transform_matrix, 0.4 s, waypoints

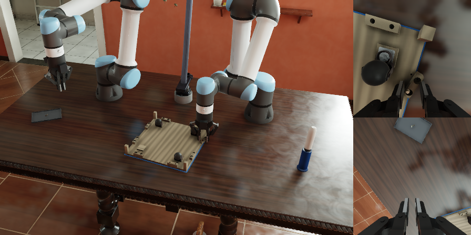R 465 -449 276, 0 0 -100, -87 50 0, 11. L 364 184 39, 0 1 -100, -12 99 1, 28. Camera 1724 401 1075, -80 -20 -56, -25 97 1
right matrix: -0.498 -0.867 0.004 0.465 -0.867 0.498 -0.002 -0.449 0.000 -0.004 -1.000 0.276; gripper: 0.011
left matrix: -0.993 -0.120 -0.004 0.364 -0.120 0.993 0.012 0.184 0.003 0.012 -1.000 0.039; gripper: 0.028

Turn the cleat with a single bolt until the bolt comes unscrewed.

left matrix: -0.944 -0.330 -0.005 0.363 -0.330 0.944 0.007 0.183 0.003 0.009 -1.000 0.040; gripper: 0.018
